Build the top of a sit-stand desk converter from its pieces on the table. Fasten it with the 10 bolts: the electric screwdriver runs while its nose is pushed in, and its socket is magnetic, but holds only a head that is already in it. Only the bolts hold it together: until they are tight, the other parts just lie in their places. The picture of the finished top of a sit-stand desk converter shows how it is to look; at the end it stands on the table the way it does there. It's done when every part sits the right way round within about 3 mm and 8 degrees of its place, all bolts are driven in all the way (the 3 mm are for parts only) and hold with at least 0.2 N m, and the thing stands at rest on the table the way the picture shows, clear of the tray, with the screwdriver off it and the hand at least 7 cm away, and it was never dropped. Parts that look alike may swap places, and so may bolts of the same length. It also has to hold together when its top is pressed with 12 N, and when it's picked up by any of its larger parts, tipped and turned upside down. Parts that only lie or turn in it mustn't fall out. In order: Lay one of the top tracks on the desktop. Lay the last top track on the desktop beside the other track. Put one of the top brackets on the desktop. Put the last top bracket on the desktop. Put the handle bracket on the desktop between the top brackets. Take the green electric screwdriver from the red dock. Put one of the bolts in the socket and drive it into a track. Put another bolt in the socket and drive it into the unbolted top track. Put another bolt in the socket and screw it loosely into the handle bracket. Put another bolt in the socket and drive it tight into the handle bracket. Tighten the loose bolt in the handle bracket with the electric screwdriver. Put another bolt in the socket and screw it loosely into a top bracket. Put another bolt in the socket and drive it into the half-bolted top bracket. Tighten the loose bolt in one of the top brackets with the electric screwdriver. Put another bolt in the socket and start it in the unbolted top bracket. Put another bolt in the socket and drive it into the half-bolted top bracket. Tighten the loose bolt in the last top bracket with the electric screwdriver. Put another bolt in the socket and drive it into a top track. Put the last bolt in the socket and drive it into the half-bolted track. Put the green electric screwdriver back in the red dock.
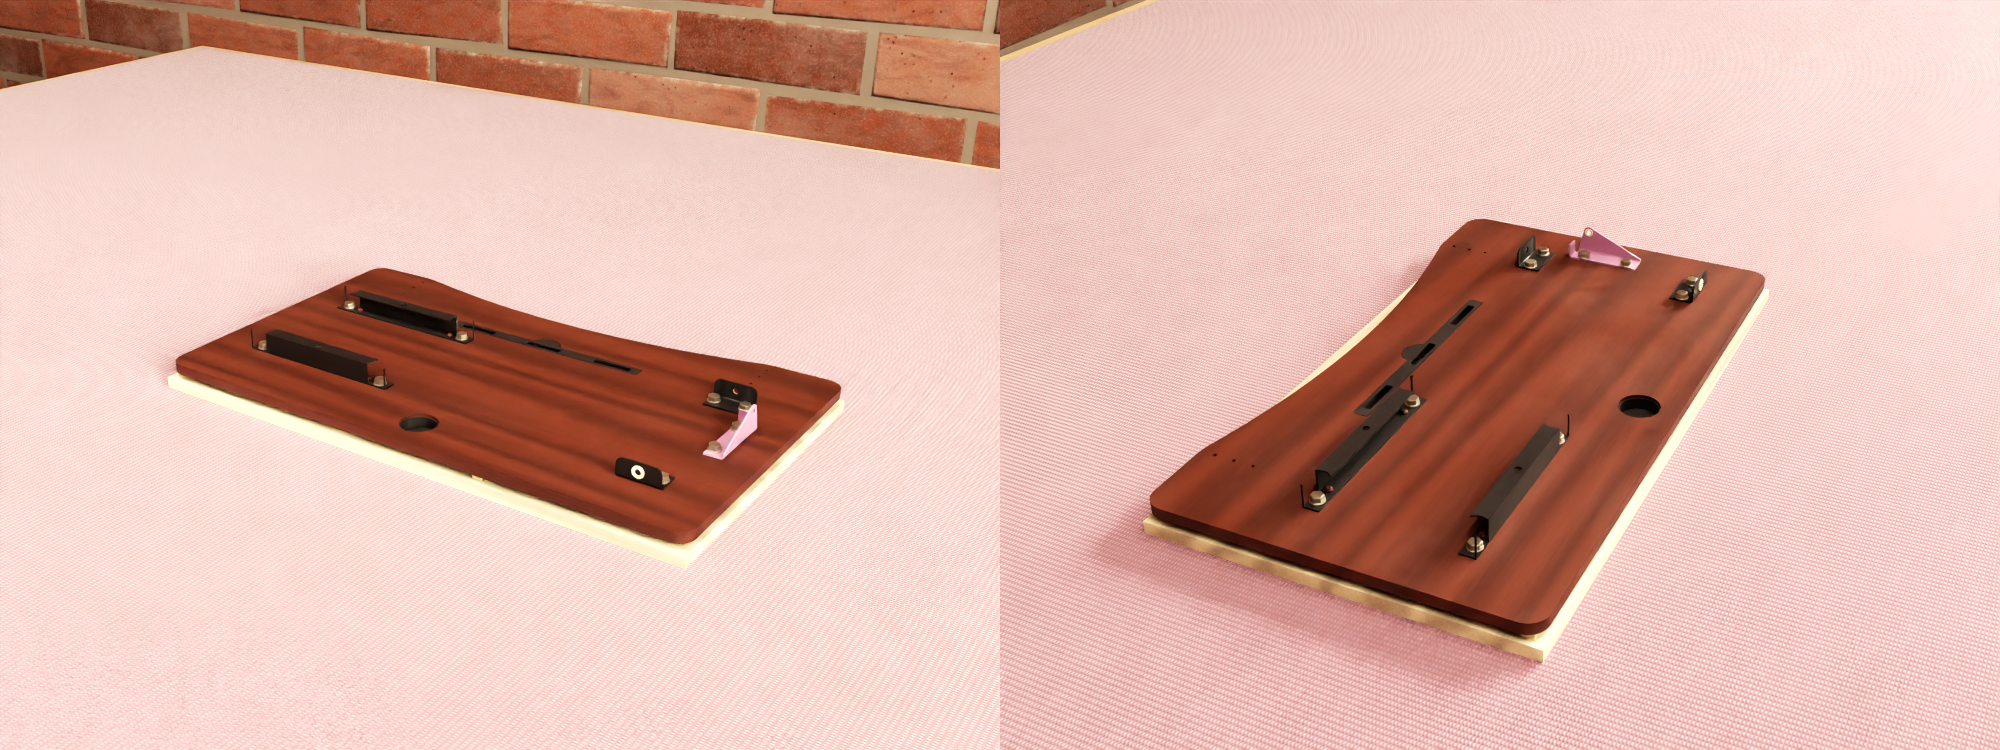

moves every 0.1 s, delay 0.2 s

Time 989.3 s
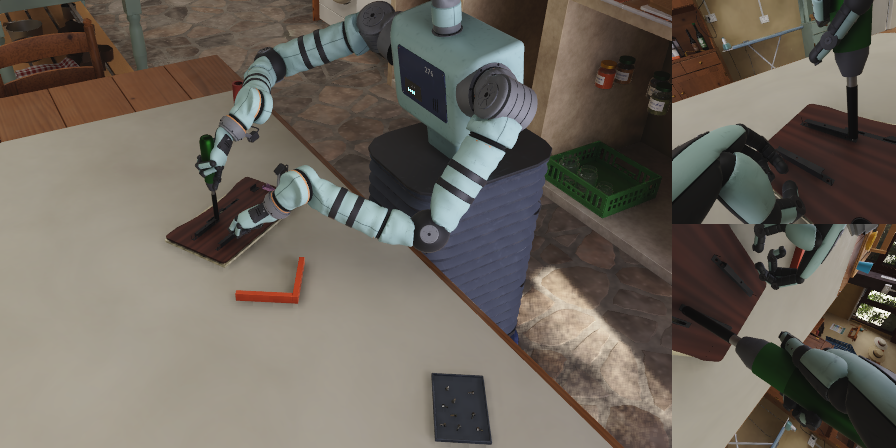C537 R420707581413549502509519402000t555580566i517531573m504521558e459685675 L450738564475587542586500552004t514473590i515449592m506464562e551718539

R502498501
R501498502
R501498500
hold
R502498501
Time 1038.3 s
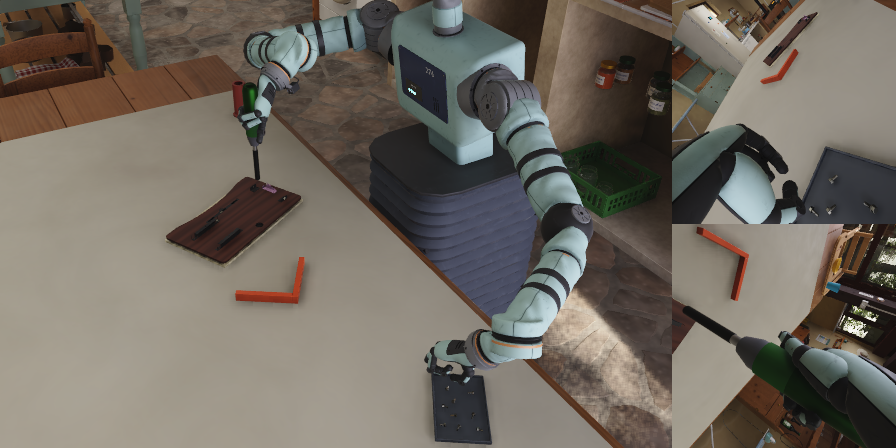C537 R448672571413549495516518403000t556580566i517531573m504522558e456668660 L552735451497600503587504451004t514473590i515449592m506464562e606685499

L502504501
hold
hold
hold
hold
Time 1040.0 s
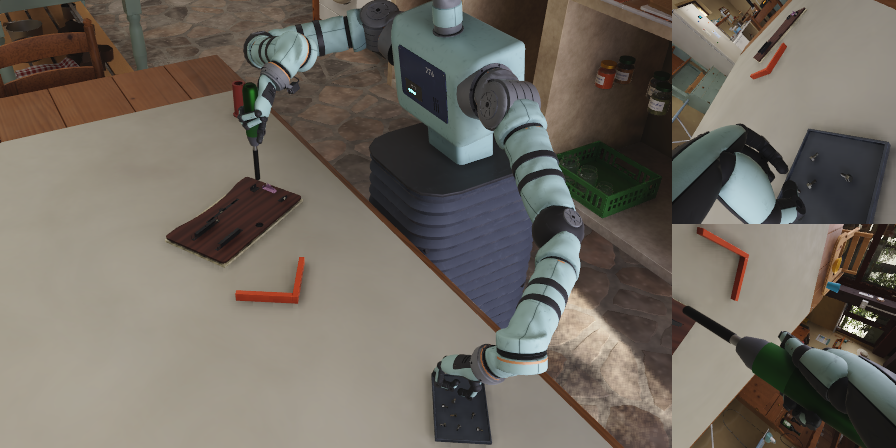C537 R448672572413549495516518403000t556580566i517531573m504522558e456668660 L554740449499600501586502449004t514473590i515449592m506464562e603687499

L503510505
L502508504500499500500
L501505502
L500502501
L500500501
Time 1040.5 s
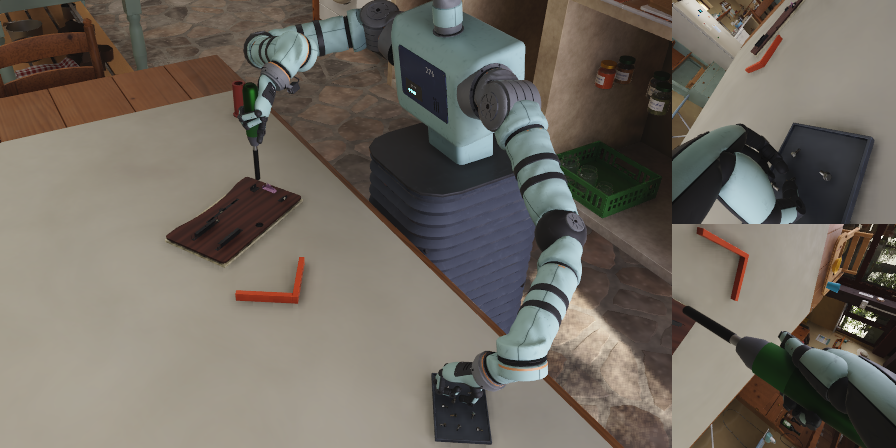C537 R448672572413549495516518403000t556580566i517531573m504522558e456668660 L556747450499600500587501452004t514473590i515449592m506464562e605690501

L501499502
L501498502
hold
hold
hold
L500499501
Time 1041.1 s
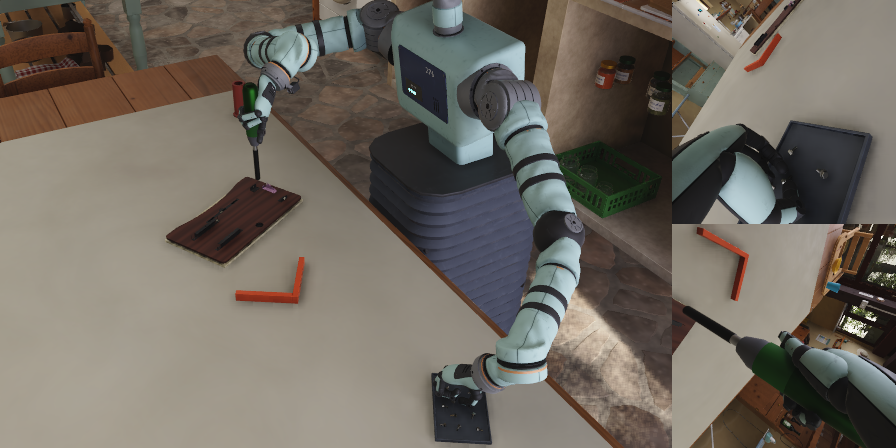C537 R448672572413549495516518403000t556580566i517531573m504522558e456668660 L556748450499600500587501452004t514473590i515449592m506464562e605691501

hold
L500499502
hold
L501499502
Li500499500
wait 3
Li499499500
hold
Lt500495500i500504500
hold
L500499501
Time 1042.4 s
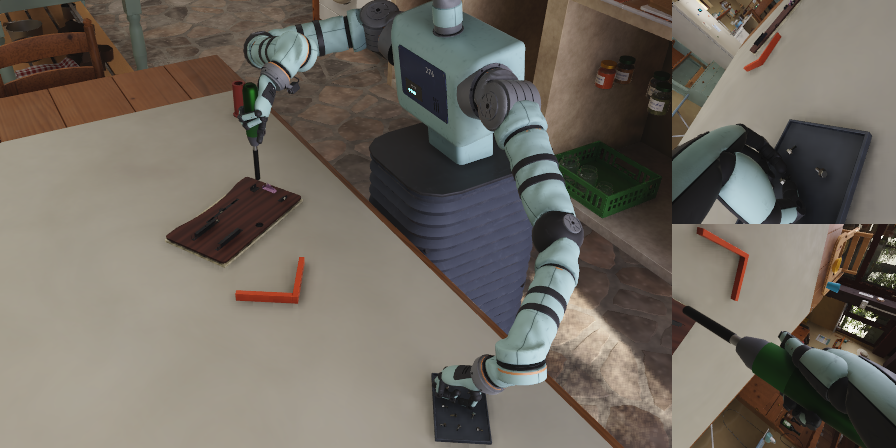C537 R448672572413549495516518403000t556580566i517531573m504522558e456668660 L556748450499600500587501452004t514473590i515448591m506464562e604691501

Lt500497500i500504500
Li500504501
L501498502t500497500
Lt500497500i500504500
Lt500501500i500501500
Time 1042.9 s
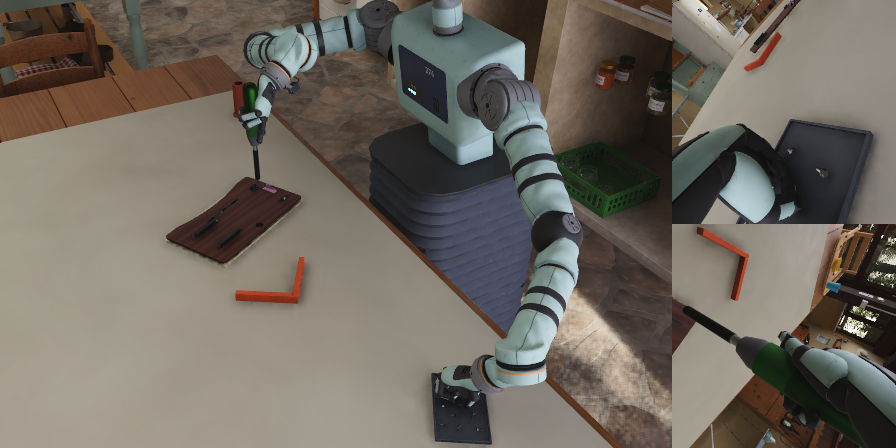C537 R448672572413549495516518403000t556580566i517531573m504522558e456668660 L555748450499600500587501452000t514467590i516454591m506464562e604691501

L501499501t500500499i500501499m500500499e492505501
L501498501m500500498
L501495502t500498499i500502499
L501493502m500500498
hold
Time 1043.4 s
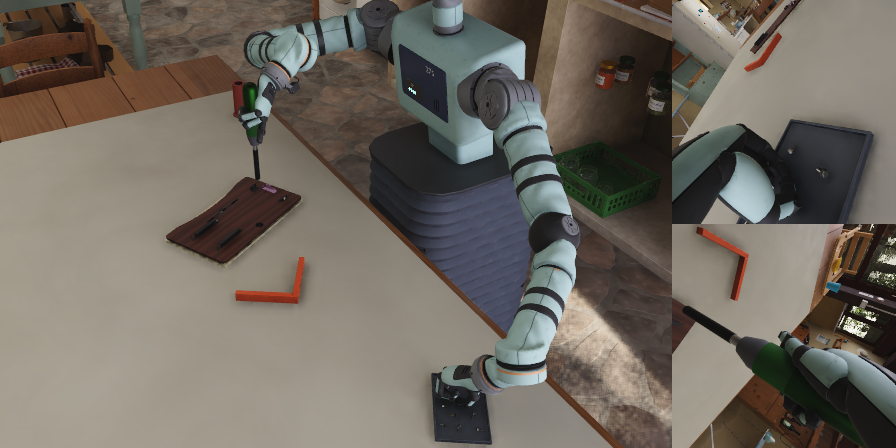C537 R448672572413549495516518403000t556580566i517531573m504522558e456668660 L555748450499600500587501452000t514467590i516456591m506463561e603692502

hold
Lt500499500
hold
hold
hold
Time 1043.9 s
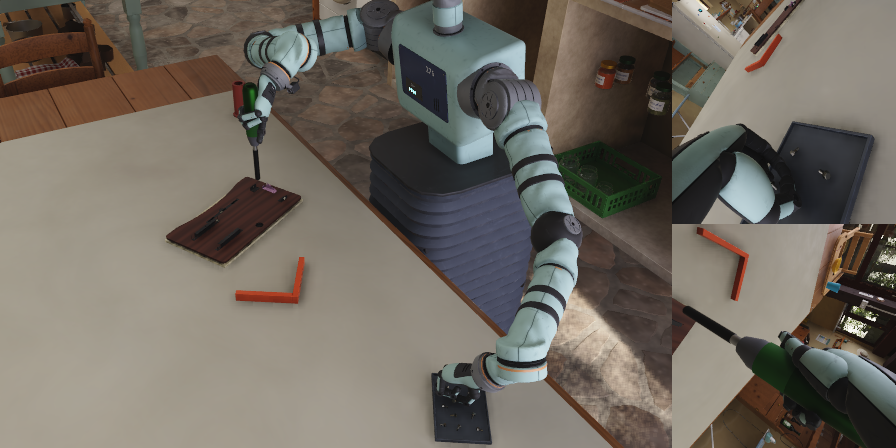C537 R448672572413549495516518403000t556580566i517531573m504522558e456668660 L556747450499600500587501452000t514467590i516456592m506463559e604692502

Li500501499
hold
hold
hold
hold
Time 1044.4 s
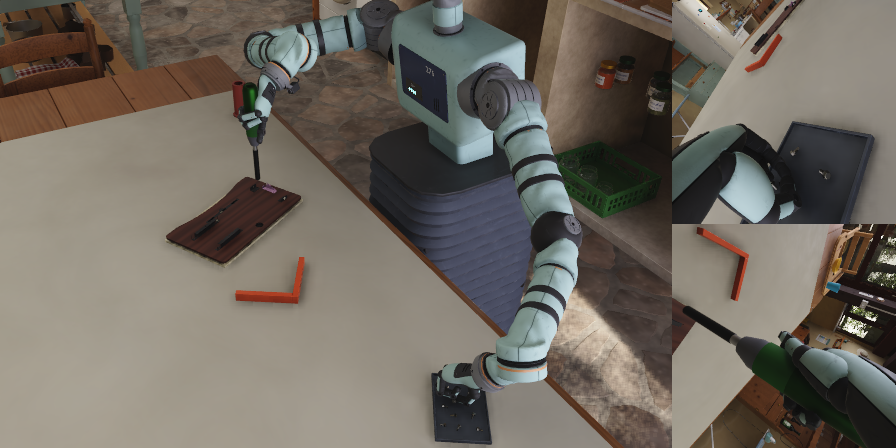C537 R448672572413549495516518403000t556580566i517531573m504522558e456668660 L556747450499600500587501452000t514467590i516456592m506463559e604692502

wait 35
L500496502
R501498501 L499494503
L499491505499500501500
R502497501 L497489507498501502500
R503497500 L495487510498501502500
L494486512498501503500
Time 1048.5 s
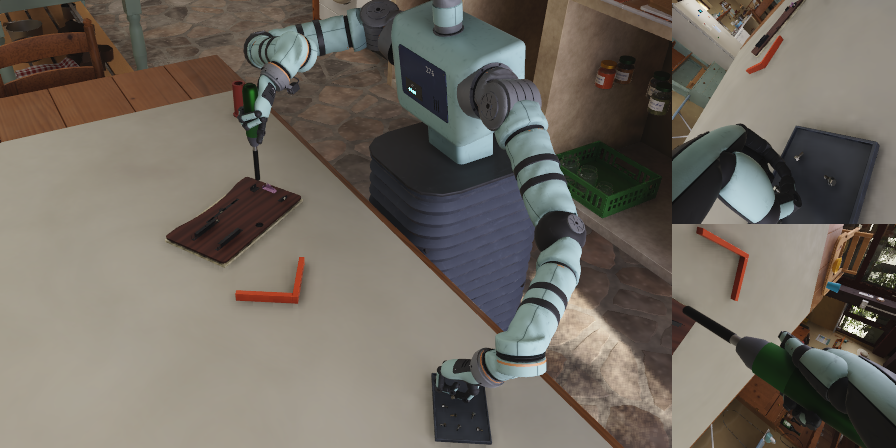C537 R448673571413549495516518403000t556580566i517531573m504522558e456668660 L555745451498600499587501451000t514467590i516456592m506463559e606692502

R502497500 L493487514497501504500
R502497500 L491487516496501505500
R503498499 L490487517496501505500
R503498499 L490488518496502505500
R504498498 L489489519496502506500
